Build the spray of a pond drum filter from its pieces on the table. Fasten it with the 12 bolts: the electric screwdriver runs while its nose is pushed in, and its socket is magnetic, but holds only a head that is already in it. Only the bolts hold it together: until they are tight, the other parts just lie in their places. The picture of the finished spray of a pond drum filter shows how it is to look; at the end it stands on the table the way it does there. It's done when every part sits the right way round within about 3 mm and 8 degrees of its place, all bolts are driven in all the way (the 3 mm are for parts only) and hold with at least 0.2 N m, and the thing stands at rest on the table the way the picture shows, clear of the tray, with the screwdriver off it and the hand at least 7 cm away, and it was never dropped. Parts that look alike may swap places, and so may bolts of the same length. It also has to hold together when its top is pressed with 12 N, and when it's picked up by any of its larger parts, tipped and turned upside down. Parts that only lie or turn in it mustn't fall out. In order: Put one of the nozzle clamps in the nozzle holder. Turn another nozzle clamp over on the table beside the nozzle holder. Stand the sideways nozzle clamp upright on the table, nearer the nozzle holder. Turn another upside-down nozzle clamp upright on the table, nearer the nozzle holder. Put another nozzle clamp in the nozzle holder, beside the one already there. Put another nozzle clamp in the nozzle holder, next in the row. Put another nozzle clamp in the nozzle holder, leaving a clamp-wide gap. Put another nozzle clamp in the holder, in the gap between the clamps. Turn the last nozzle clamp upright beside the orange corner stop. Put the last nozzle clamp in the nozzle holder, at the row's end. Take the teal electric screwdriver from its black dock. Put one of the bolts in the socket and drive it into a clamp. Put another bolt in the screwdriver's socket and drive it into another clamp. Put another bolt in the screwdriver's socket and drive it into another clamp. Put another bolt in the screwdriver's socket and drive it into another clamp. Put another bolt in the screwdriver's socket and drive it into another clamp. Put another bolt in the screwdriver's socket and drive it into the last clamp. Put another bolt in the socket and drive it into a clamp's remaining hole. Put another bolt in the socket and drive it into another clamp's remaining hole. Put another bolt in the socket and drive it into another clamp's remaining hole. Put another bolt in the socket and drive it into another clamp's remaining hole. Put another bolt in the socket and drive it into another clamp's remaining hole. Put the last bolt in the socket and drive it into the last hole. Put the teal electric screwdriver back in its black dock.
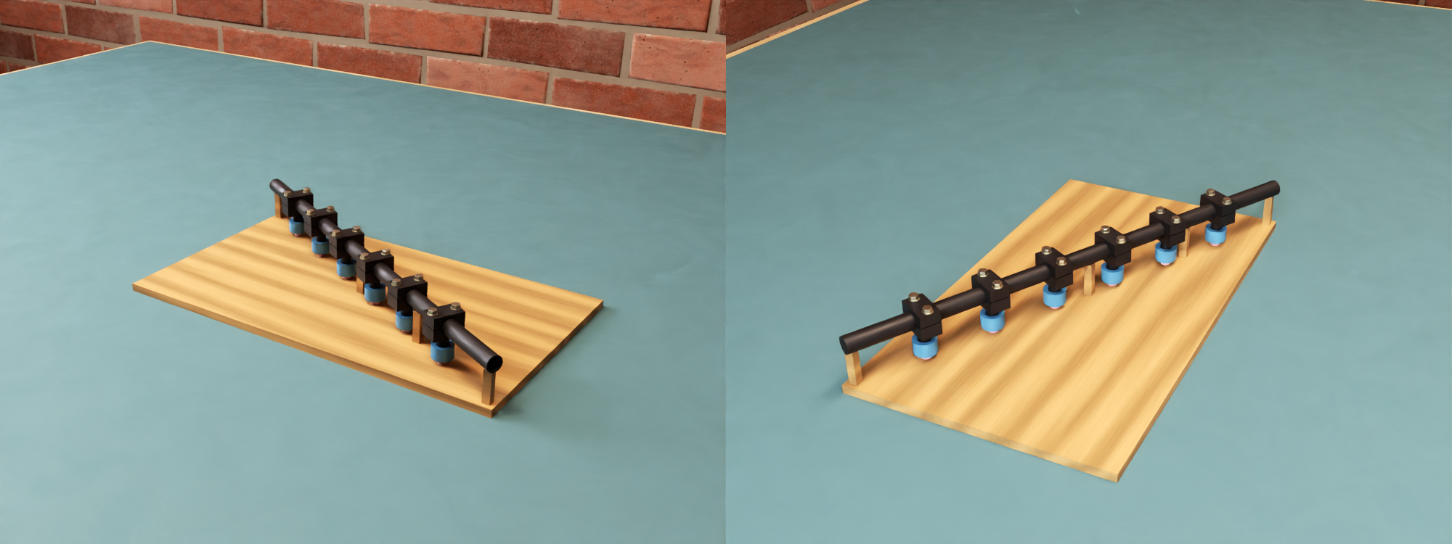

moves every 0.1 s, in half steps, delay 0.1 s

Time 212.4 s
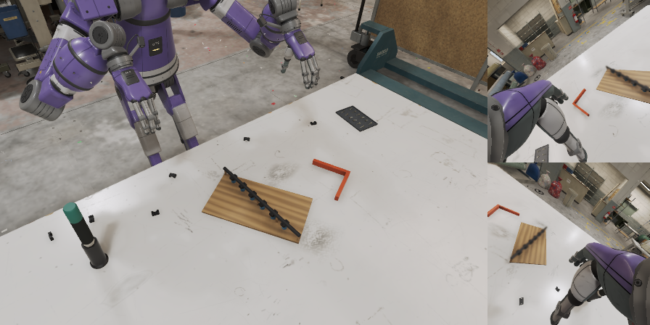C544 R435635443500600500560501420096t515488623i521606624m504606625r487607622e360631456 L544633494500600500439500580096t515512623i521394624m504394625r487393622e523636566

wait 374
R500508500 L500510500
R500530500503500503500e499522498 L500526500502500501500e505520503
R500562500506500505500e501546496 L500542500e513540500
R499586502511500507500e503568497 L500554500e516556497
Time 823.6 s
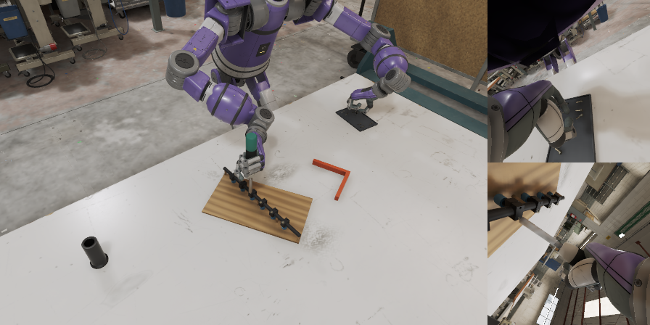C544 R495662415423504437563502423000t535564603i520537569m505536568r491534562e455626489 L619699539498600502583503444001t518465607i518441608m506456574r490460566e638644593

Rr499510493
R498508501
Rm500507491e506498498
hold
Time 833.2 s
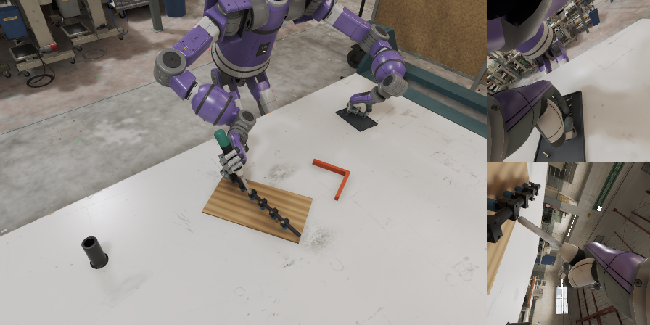C544 R483667421428522434556464426000t535564603i520537568m506536568r491534562e443627496 L621705542498600501579502438001t518465607i518441608m506456574r490460566e637646594

R492482502
hold
R500496500
R500498500
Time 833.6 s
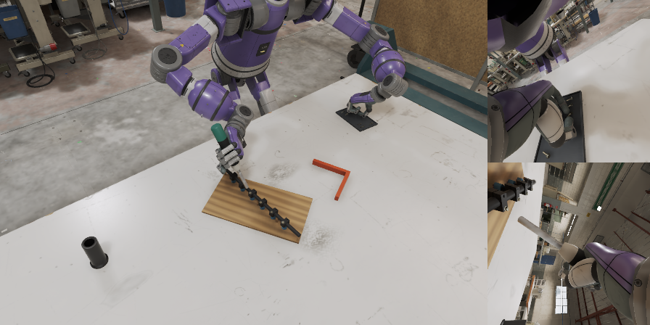C544 R481663421428522434556464426000t535564603i520537568m506536568r491534562e441625498 L621705542498600501579502438001t518465607i518441608m506456574r490460566e637646594

hold
hold
Rm499507491
hold
Ri501509488 L501502502
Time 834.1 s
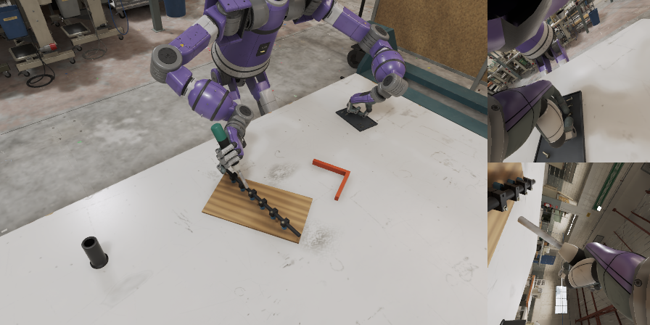C544 R481663421428522434556464426000t535564603i520537568m505536568r491534562e441625498 L621705542498600501579502438001t518465607i518441608m506456574r490460566e637646594

hold
L500504500
Rm500507491
hold
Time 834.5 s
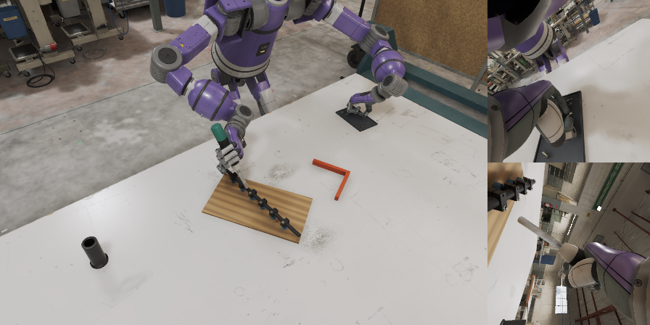C544 R481663421428522434556464426000t535564603i520537568m505536568r491534562e441625498 L621705542498600501579502438001t518465607i518441608m506456574r490460566e637646594

Lt499501500
hold
Ri501509489 Li500499500
hold
Rm501507491 Le494518502
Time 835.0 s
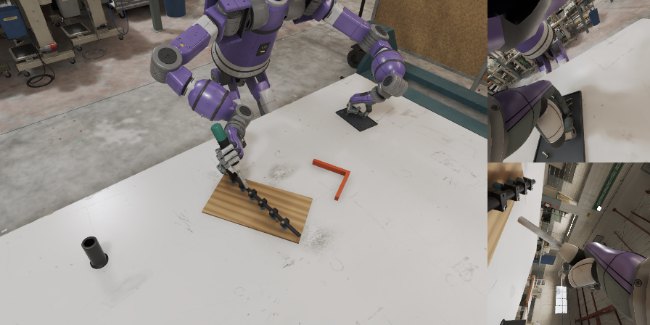C544 R481663421428522434556464426000t535564603i520537568m505536568r491534562e441625498 L621705542498600501579502438001t517465606i518441608m506456574r490460566e637646594

Re503496497 Lt500499500i500501500
Lt501497499i501503499m500500498r500500498
R500496500499500498500 L500498500t501495498i501505498m500500497r500500497
L501502502t501495498m500500497r500500497
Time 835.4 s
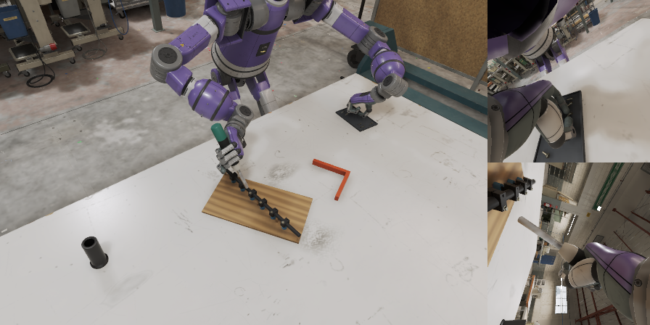C544 R481663421428522434556463426000t535564603i520537569m506536568r491534562e441624497 L621705542498600501579502438000t517464606i519442607m506456573r490460566e636648594

Li500503499m500500497r500500497e504494499
Lm500500497r500500497
L501502498t500500501i500500501m500500497r500500497
Rm500507490 L505504494m500500497r500499497
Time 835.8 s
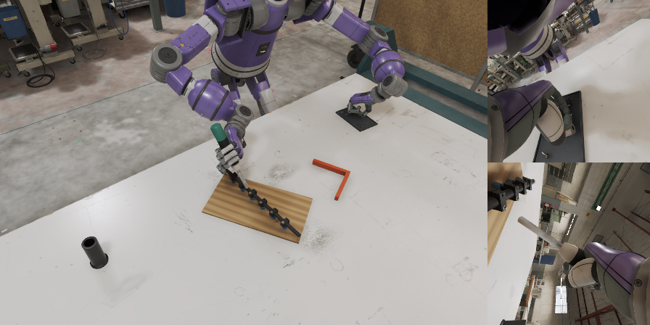C544 R481663421428522434556463426000t535564603i520537569m506536568r491534562e441624497 L621705542498600502579502438000t518460604i519446605m506456569r490460561e637647594

L508504493t500499500i500501501e503490491
Ri501509488r498510492 L511504495r500499499
L511504495t500498499i500502500m500499499
L510504493t500499500i500501500
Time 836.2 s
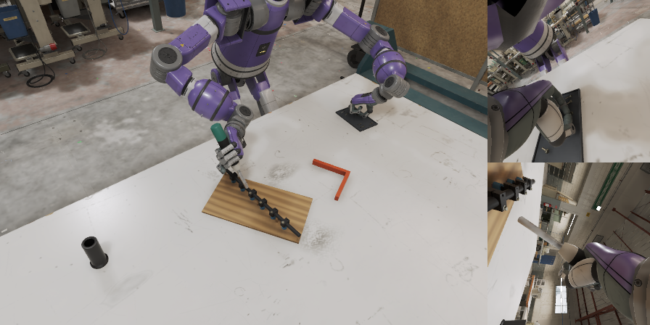C544 R481663421428522434556463426000t535564603i520537569m506536568r491534562e441624497 L622706541498600502579502438000t518460605i519446606m506456566r490459559e637646592

Rm499507491r499510492 L510504491m500500501r500500501
R502500499 L510504491i500500501
L508504493t500500501r500500502
Lm500500502
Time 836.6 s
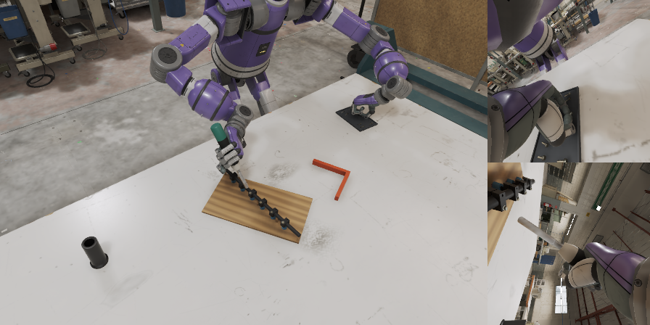C544 R481663421428522434556463426000t535564603i520537569m505536568r490534562e441624497 L624706539498600502579503438000t518460605i519446606m507456567r490459559e637645591

hold
Rm500507491r500510492 L502504499t499500500i500502500r500500501
Lt500497499i501504499m500500499r500500499
Ri502509488 Lt500497498m500500497r500499497
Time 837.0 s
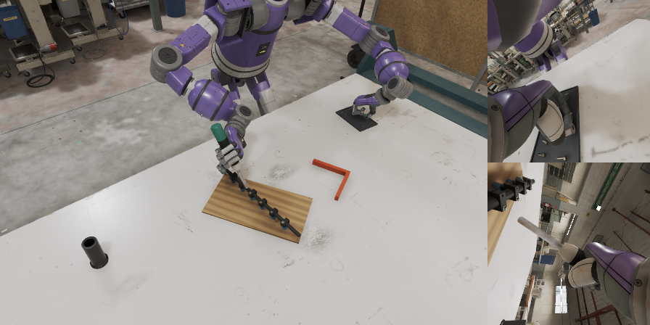C544 R481663421428522434556463426000t535564603i520537569m505536568r490534562e441624497 L624705539498600502578502438000t518460605i519446606m507456568r490458561e637645590

Rm501507491 Lt500498499i500503499
hold
hold
Lr500501501
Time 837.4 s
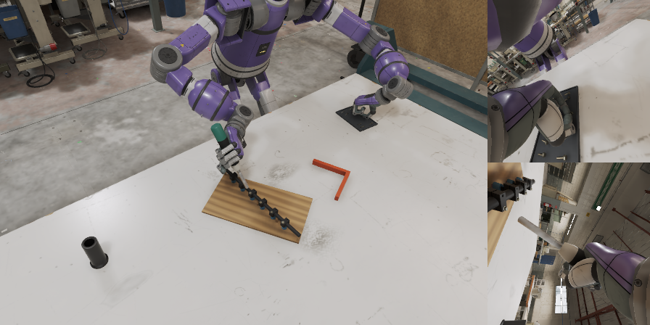C544 R481663421428522434556463426000t535564603i520537569m506536568r491534562e441624497 L624706539498600502578502438000t518460605i519446606m507456566r490458558e637645590

Lm500500501
L500502500
Rr499510492 L500498500
L500492500e506490498
Rm500507490 L500486500
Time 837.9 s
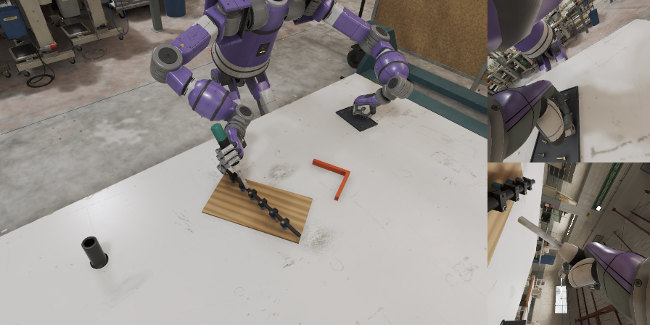C544 R481663421428522434556463426000t535564603i520537569m506536568r491534562e441624497 L624705539498600502579502438000t518460606i519446607m507456566r490458559e637645590

L500482500t500497499e508482500
Ri501509488 L500480500i501503499m500499499
L500482500t500496498i501504498m500499498r500499499e506482500
Lm500499498r500499498
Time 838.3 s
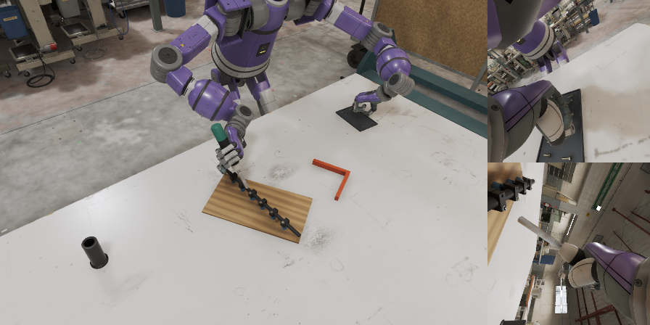C544 R481663421428522434556463426000t535564603i520537569m506536568r491534562e441624497 L624702539498600501579502438000t518460606i519447607m507456566r490458559e638642590

Rm499507491 Lt500495498m500500498
Lr500499498
Lm500500499
hold
hold
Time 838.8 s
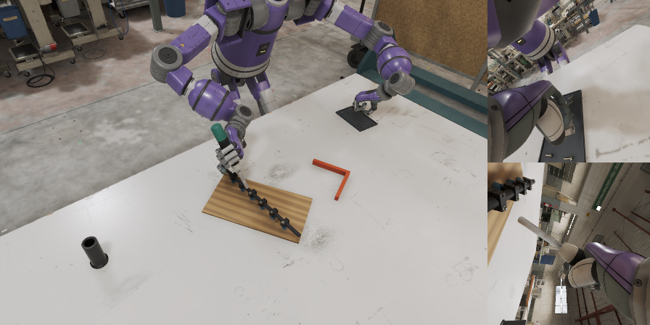C544 R481663421428522434556463426000t535564603i520537569m505536568r490533562e441624497 L624701539498600501579502438000t518459606i519447607m507455563r490457556e639641590

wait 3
Rm500507490r498510492
hold
hold
Rr499510492
Rm501507491 L500496500i501505497
L499492498502498499500
L493488492502494501500
L487488485504490501500
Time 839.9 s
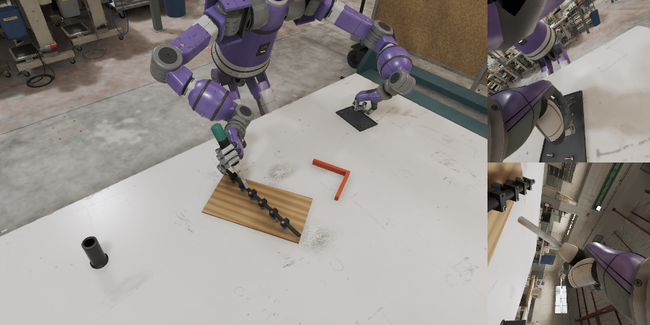C544 R481663421428522434556463426000t535564603i520537569m506536568r490533562e441624497 L624700539498600502579503439000t518459606i520447607m507455563r490457556e639640590

L481488479508484500500
Rr500510492 L475486474511480501500
L467488468511476503500
L467490466511472503500
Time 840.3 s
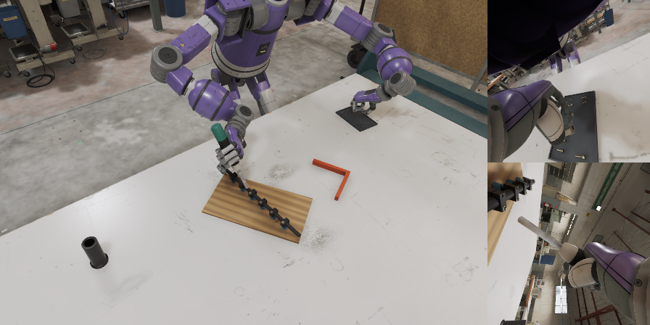C544 R481663421428522434556463426000t535564603i520537569m506536568r491534562e441624497 L619697534497600508586507449000t518459606i520447607m507455563r490457556e637641586

L465492462511472503500
L466492464513472502500t501496498
Rm500507491 L465490462513472502500
Rr499510492 L465490462511470501500
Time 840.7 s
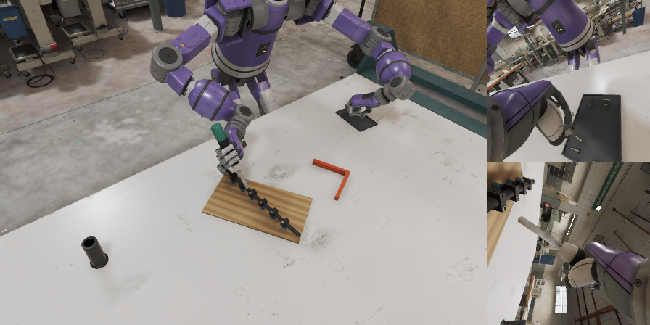C544 R481663421428522434556463426000t535564603i520537569m506536568r491534562e441624497 L612695527493598517594512469000t518460606i520447607m507455563r490457556e634642580

L465490462511470501500e489498476
L464492465513472502500
Rm499507490 L466492464513472502500
L466492464511472503500
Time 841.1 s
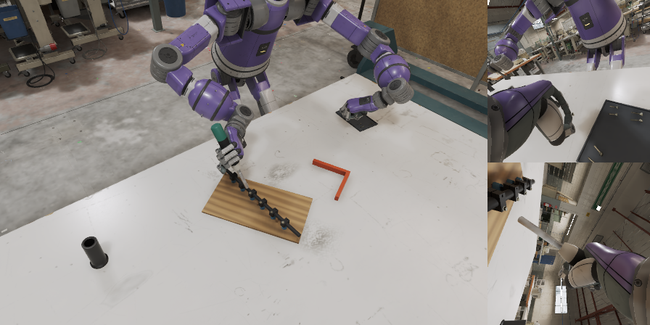C544 R481663421428522434556463426000t535564603i520537569m506536568r491534562e441624497 L604693519488596524598515491000t518460606i520447607m507455563r490457556e631642574

L468492464511472503500
L468492464511472503500
L466492464511472501500
L467492466513472500500
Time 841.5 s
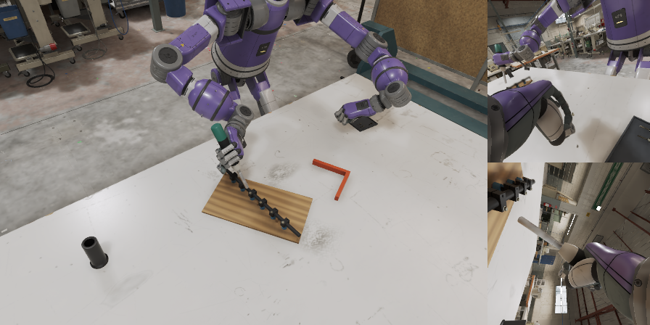C544 R481663421428522434556463426000t535564603i520537569m505536568r491534562e441624497 L597691511481594529598516513000t518460606i520447607m507455563r490457556e627643569

L469490466513472502500
Rm500507491 L468490464511472503500e493498485
L464492465511472503500
L465496467511472503500
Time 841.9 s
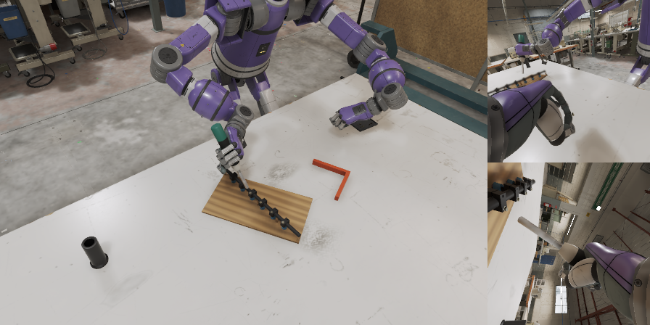C544 R481663421428522434556463426000t535564603i520537569m505536568r491534562e441624497 L589689504473591533593515534000t518460606i520447607m507455563r490457556e625643566

L464498465511472503500
L467502466513472500500
L466506464513470500500
Rm501507491 L466508464511470503500
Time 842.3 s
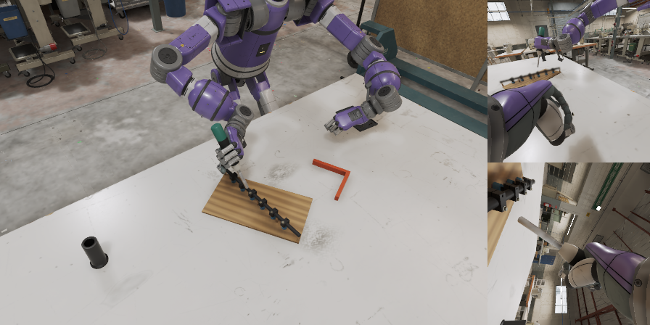C544 R481663421428522434556463426000t535564603i520537569m505536568r491534562e441625497 L582689497466587535584512554000t518460606i520447607m507455563r490457556e622644563

Rr498510492 L466510464511472503500
L469510466511472503500
L467510466513470502500e488500489
Rr499510492 L466510464513470500500
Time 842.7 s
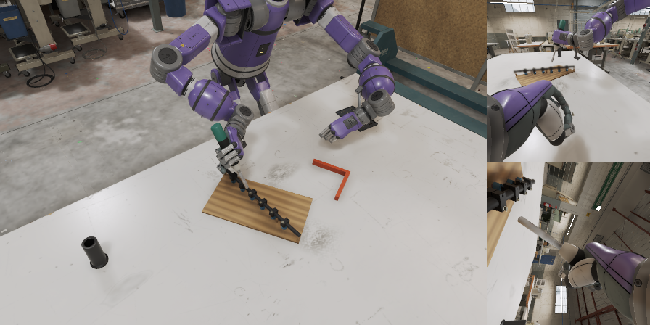C544 R481663421428522434556463426000t535564603i520537569m506536568r490533562e441625497 L574691489456583535570507571000t518460606i520447607m507455563r490457556e619646561

R502502501503500497500 L466508464511472501500
R507508502504500493500 L467510466511472503500
R518512505506498486500 L467510466511470503500
R525518507509496481500m500507491 L469510466511472501500
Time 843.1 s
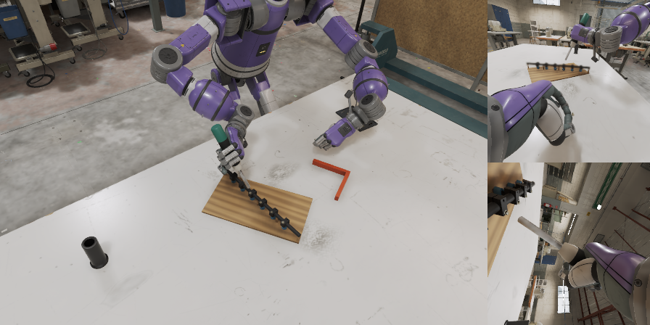C544 R482664421429525435555462425000t535564603i520537569m506536568r490533562e441625497 L567693482448579533554501584000t518460606i520447607m507455563r490457556e615646558

R531526507511496474500 L467508466511472501500
R536532508513496469500i501508488 L465508467513472502500
R538534514515496466500 L465510467513472502500
R537536520515496466500r500510492 L465510467511472501500
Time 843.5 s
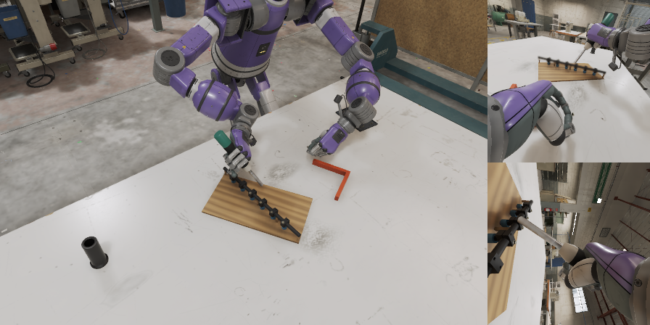C544 R489671423437543435549458424000t535564603i520537569m506536568r490533562e443626496 L559694474441576528536493593000t518460606i520447607m507455563r490457556e611647555

R533540532515496466500m499507490 L465508467511470501500
R530542543515494466500e495502504 L467508466511472503500e481490481
R526548557516494464500 L467510466513472502500
R524548564517496466500 L469510468513472500500
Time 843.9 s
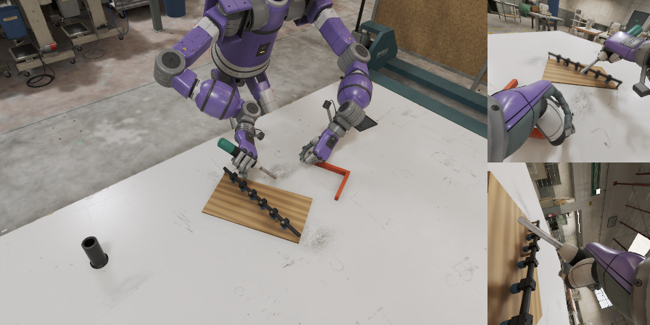C544 R497681430453563439542455421000t535564603i520537569m505536568r491534562e443628496 L551696467435572522516484597000t518460606i520447607m507455563r490457556e607647552

R523550568515496468500 L471514473511476501500
R523546562512496471500 L477516480506482500500
R522542552511496476500m500507491 L485518486504486501500
R524536537509498483500 L491516490502490499500
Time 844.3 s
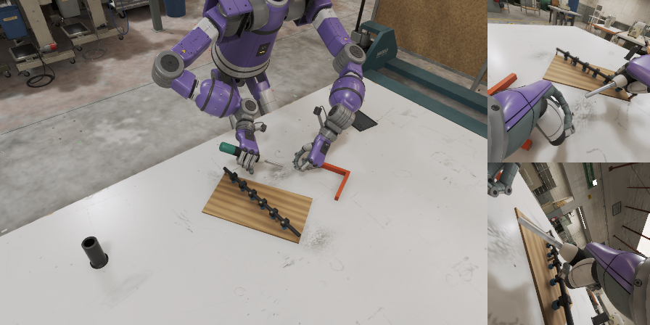C544 R502692444471578444533454418000t535564603i520537569m505536568r491534562e441630498 L546699462431571517501478597000t518460606i520447607m507455563r490457556e601646548

R522528525505498490500 L496512495502496499500
R519520513503500495500 L498510499
R512512507r499510492
R511506501m501507491e514502491
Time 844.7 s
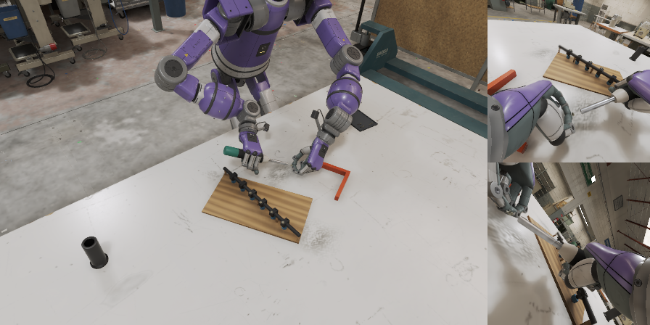C544 R507698448476581446531454417000t535564603i520537569m505536568r491534562e443634498 L545702461431570516498476597000t518460606i520447607m507455563r490457556e599646547

R504502501
L502498499
Lt501496497
hold
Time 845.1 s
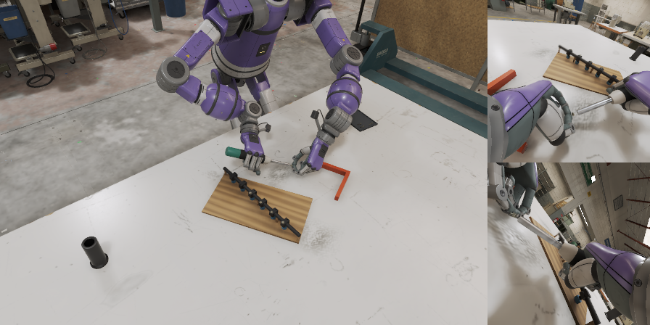C544 R508699449476581446531454417000t535564603i520537569m506536568r491534562e445634497 L545702460431570516498476597000t518460606i520447607m507455563r490457556e599646547

L501502502
Lt501495498
hold
R500498500m500507490
L500498500
